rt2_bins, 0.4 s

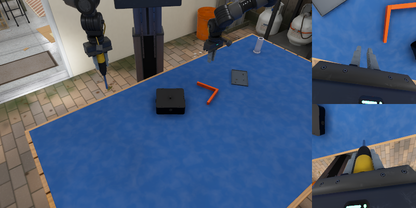R 458 -238 271, 0 0 -100, 47 -88 0, 36. L 265 343 134, 0 1 -100, 55 -83 -1, 17. Base. Camera 1356 -49 873, -71 4 -70, 8 100 -2

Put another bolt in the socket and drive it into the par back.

0 122 117 128 128 128 121 255 136 121 128 127 129 122 215 113 127 166
